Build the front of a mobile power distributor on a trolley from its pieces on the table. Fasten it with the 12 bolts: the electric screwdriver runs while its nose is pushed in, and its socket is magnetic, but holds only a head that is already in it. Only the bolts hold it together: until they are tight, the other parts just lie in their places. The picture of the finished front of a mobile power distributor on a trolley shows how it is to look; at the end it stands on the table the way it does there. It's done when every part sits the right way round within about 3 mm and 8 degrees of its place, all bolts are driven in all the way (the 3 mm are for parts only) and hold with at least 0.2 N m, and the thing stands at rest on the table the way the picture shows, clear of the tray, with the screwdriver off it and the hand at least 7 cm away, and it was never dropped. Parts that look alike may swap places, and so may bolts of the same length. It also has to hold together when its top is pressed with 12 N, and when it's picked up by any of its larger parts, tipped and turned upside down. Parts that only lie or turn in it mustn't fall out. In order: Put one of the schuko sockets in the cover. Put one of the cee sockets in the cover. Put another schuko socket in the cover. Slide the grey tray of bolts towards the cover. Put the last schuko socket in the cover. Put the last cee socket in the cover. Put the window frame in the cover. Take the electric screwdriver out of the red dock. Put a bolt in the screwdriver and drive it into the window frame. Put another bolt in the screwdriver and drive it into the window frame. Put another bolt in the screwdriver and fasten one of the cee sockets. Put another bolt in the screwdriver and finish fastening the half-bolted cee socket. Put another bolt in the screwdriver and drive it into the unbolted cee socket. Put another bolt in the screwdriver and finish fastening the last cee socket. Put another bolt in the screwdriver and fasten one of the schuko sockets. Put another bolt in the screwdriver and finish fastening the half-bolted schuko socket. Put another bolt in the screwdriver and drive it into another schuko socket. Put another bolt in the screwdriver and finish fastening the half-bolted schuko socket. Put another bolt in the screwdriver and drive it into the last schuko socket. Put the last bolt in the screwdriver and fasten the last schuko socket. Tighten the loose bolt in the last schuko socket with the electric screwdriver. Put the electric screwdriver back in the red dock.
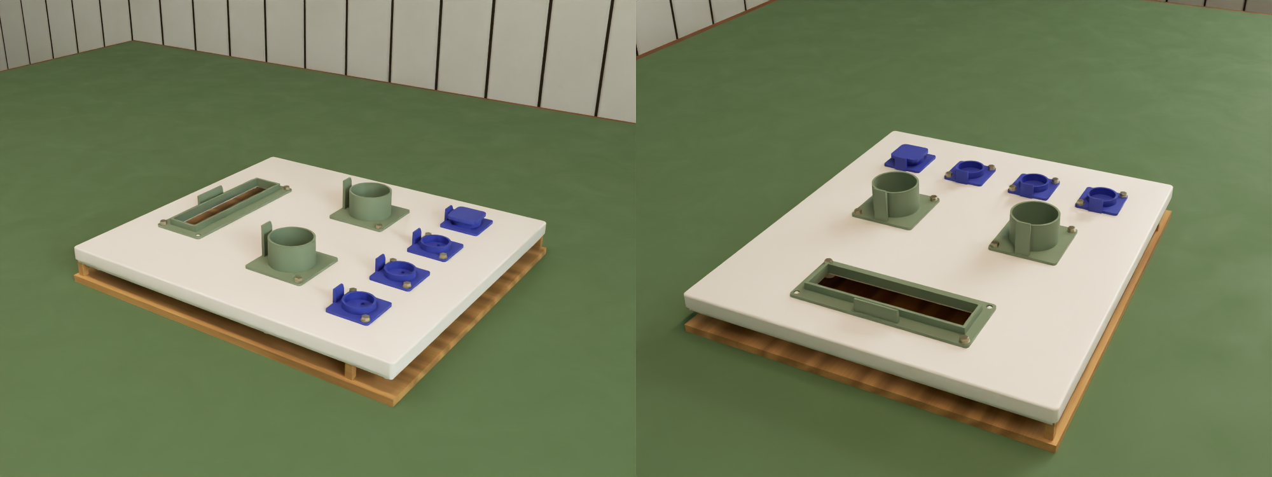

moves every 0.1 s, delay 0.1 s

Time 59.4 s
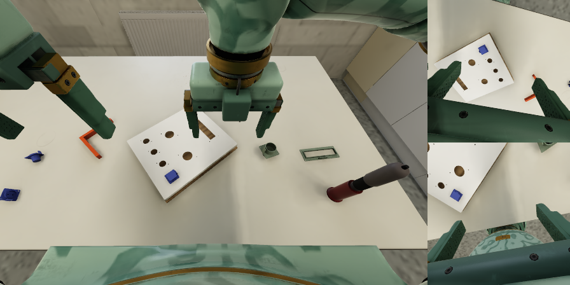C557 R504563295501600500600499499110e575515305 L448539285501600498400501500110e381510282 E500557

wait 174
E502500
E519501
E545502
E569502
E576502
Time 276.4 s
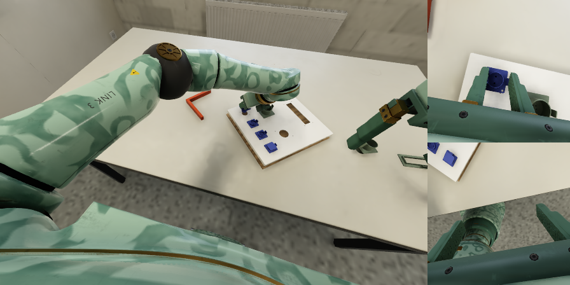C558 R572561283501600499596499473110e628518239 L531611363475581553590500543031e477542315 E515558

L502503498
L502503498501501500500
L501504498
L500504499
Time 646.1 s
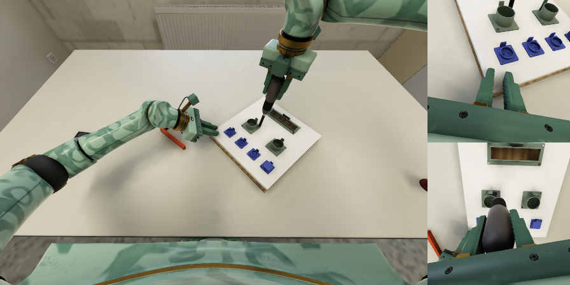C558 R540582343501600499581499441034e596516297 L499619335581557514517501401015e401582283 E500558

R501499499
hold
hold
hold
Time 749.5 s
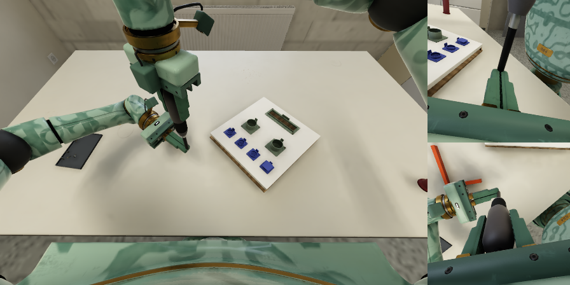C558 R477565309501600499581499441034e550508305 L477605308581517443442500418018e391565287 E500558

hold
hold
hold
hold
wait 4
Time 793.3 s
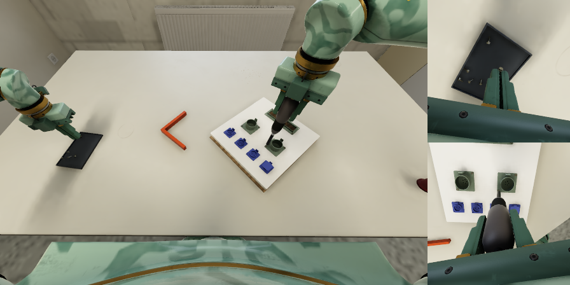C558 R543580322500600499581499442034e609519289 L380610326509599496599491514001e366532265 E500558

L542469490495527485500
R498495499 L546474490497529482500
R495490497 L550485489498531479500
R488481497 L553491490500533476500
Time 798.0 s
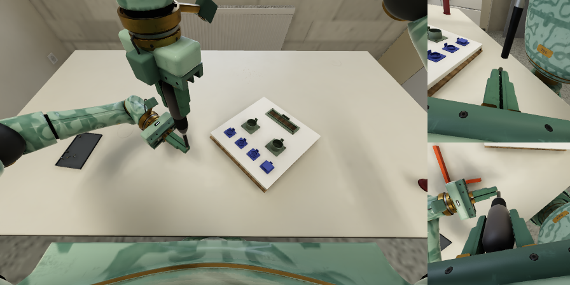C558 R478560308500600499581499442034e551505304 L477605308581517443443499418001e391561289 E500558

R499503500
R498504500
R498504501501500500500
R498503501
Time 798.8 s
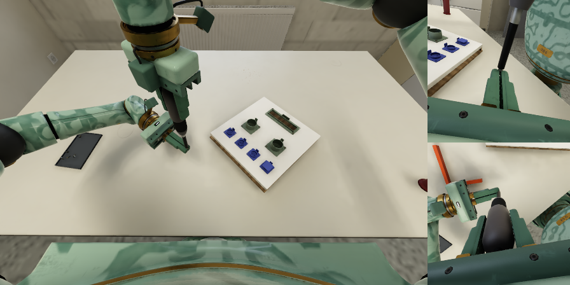C558 R477563309500600500581500442034e550507305 L477605308581517443443499418001e391561289 E500558

R500501499
R500502499
R500504498 L500498500500500499500
R500504498
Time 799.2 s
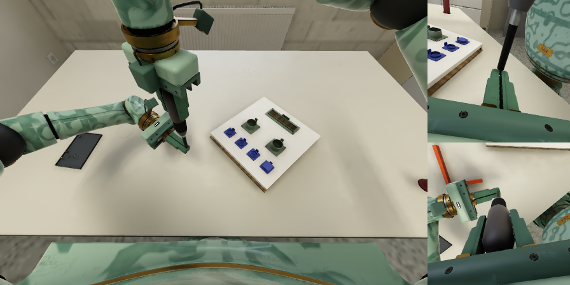C558 R477564309500600500581500442034e550508305 L477605308581517444443499418001e391561289 E500558

R501504499
R501505499
R501504500
hold
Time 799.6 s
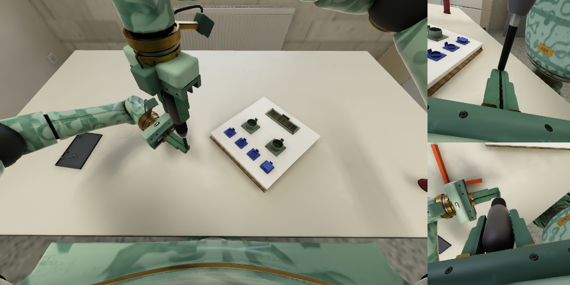C558 R477565309500600500582500442034e550509305 L477605308581517444443500418001e391561289 E500558

L500497499
R499502500
R499499500
R499497500
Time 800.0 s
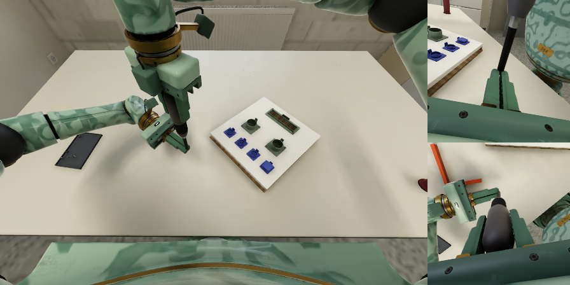C558 R477565309501600499582499442034e550508305 L477605308581517443443500418002e391561289 E500558

R500498499
hold
hold
R500500500
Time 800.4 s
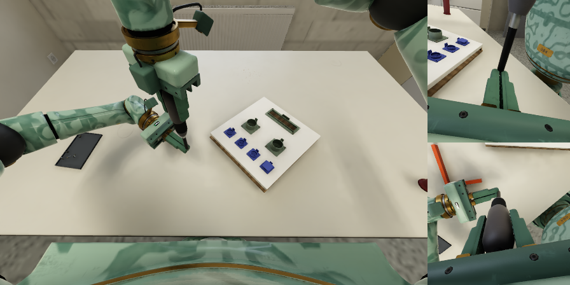C558 R477564309501600499581499442034e550508305 L477605308581517444443500418001e391561289 E500558

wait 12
L501499499500500500520
hold
hold
hold
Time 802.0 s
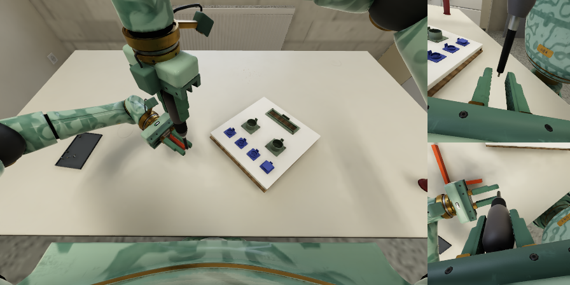C558 R477565309500600500581500442034e550508305 L477605308581517444443500418021e391561289 E500558

hold
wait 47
R500497499
R500494499
R502490499 L499499501
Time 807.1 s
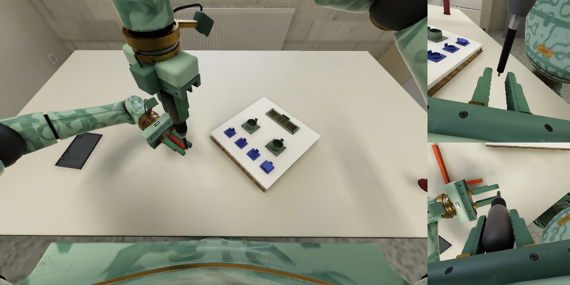C558 R477564309500600500581500442034e550507305 L477605308581517444443500418021e391561289 E500558

R505489500e504498500 L497499505501499501500
R511491501 L501499510502497504493
R520495502 L509500514502494508500
R531497503 L522502517504490512500
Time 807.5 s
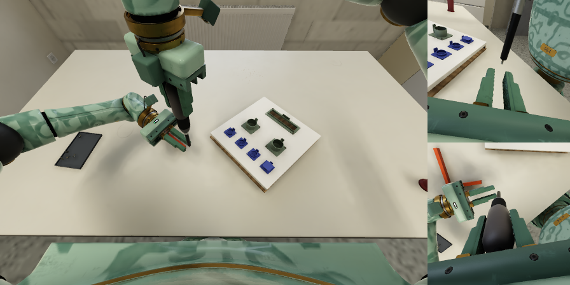C558 R482561309500600500581500442034e555506304 L478604312582523448447498415014e392559290 E500558

R542501504 L534504520506485516500
R549503505 L541507522506482517500
R552503505 L543511523507480516500e516486514
R551505505 L540515521507480513500
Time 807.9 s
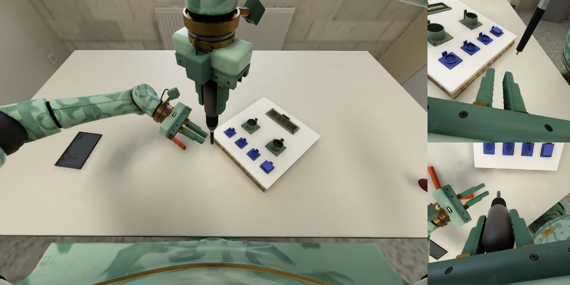C558 R501562312500600500581500442034e574508303 L494608321584546471469496405014e396555295 E500558

R549510505 L533517517506482510500
R545517504 L524520512504487507500
R538522504 L515519508503492504500
R528524502 L507517504502495502500
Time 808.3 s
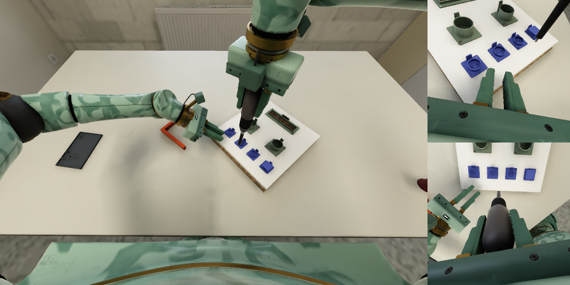C558 R521570314500600500581500442034e592512298 L504616327582556490488499401014e404554300 E500558

R518523500 L502513501
R510519500 L500509500
R504515500 L499505500
R501509499 L499503499
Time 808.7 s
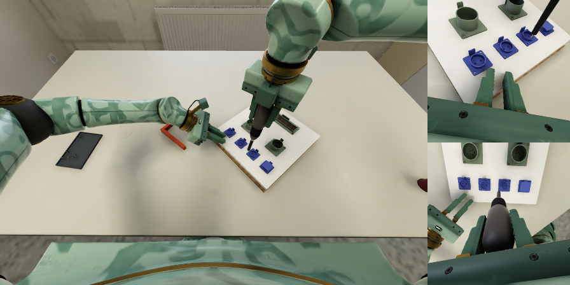C558 R526579315500600500581500442034e597518297 L505620327582557492490500400014e405556300 E500558

R500503499 L500503499500500501500
hold
hold
hold
hold
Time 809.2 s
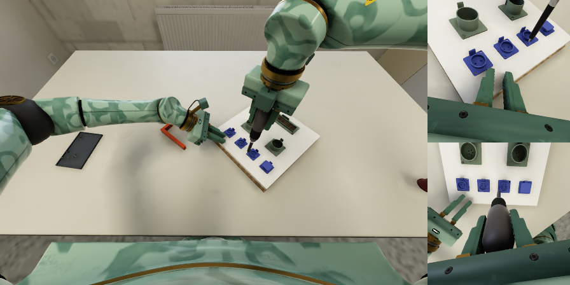C558 R526580314500600500581500442034e597518297 L505620328582557492491500400014e405556300 E500558

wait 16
R500500500
R500501500
R500502499
R500502499
R500502500
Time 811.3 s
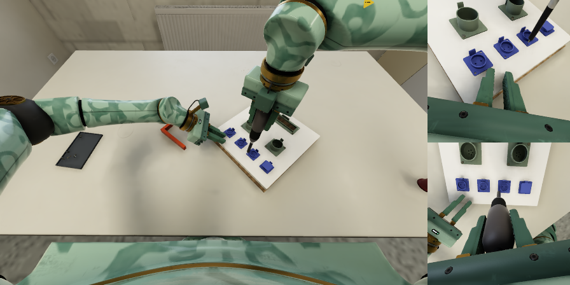C558 R526581314500600500581500442034e597519297 L505620328582557492491500400014e405556300 E500558

R500501500
R500501500
hold
R500500500
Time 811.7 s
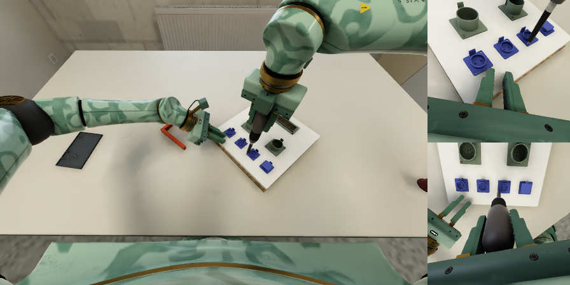C558 R526582314500600500581500442034e597520298 L505620328582557492491500400014e405556300 E500558

R499500500
R499501500
R500500499
hold
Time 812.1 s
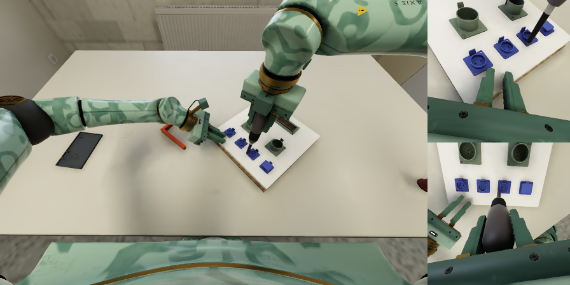C558 R526583315500600500581500442034e597520298 L505620328582557492491500400014e405556300 E500558

hold
R500499500
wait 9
R500500499
R500501499
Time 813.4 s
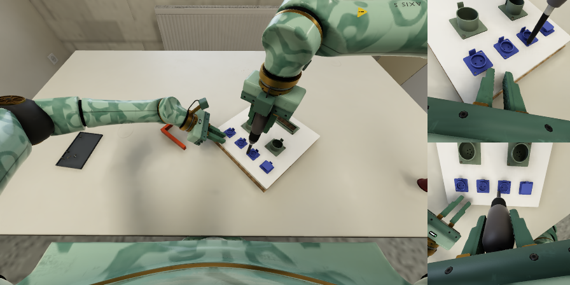C558 R526583314500600500581500442034e597520298 L505620328582557492491500400014e405556300 E500558

R500502500
R500504500
R499505500
R499505500
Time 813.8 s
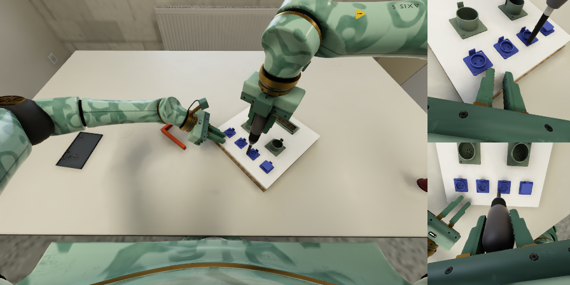C558 R526584314500600500581500442034e597520298 L505620328582557492491500400014e405556300 E500558

R500504499499500500500
hold
hold
R502504499
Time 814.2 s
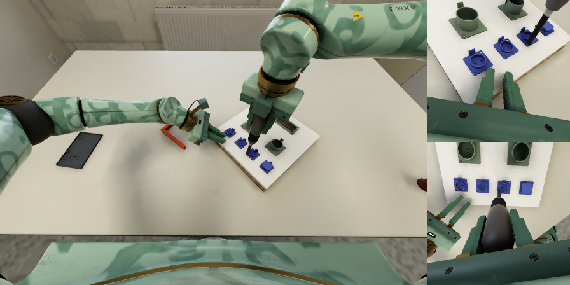C558 R526584314500600500581500442034e597521298 L505620328582557492491500400014e405556300 E500558

hold
R502503500
R501503500
hold
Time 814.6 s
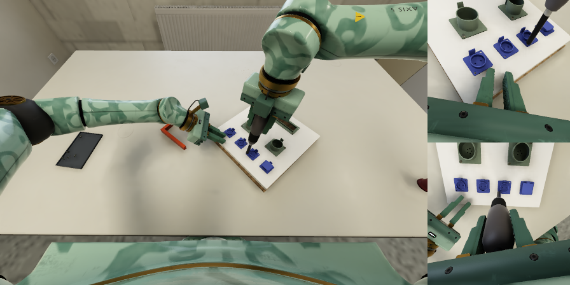C558 R526584315500600500581500442034e597521298 L505620328582557492491500400014e405556300 E500558

hold
hold
R500502499
R500500499
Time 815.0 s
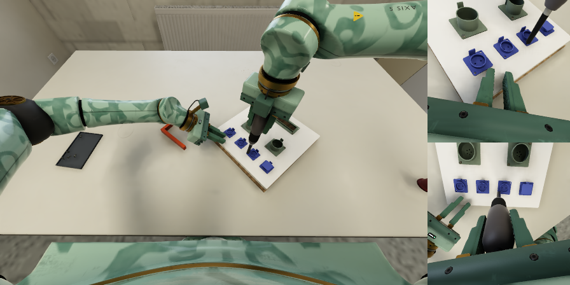C558 R526584315501600500581500442034e597520298 L505620328582557492491500400014e405556300 E500558

hold
hold
hold
hold
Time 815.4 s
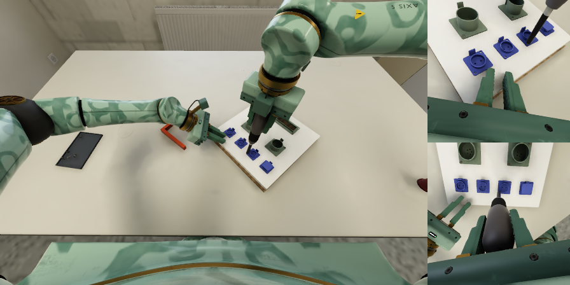C558 R526583315500600500581500442034e597520298 L505620328582557492491500400014e405556300 E500558

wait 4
R500501499
R500499499
R500498499
R501497499
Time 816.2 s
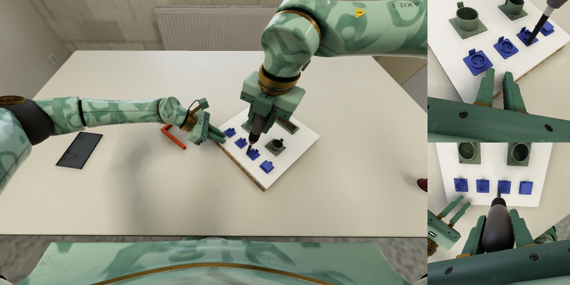C558 R526583314501600499581499442034e597520298 L505620328582557492490500400014e405556300 E500558

R500495499
R500494500
hold
hold
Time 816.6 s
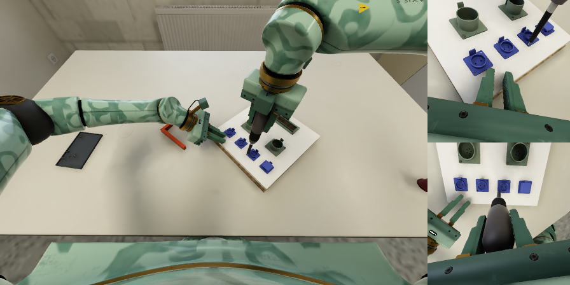C558 R526582314501600499581499442034e597519298 L505620328582557492491500400014e405556300 E500558

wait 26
R500499499501500500500
hold
R500500499
hold
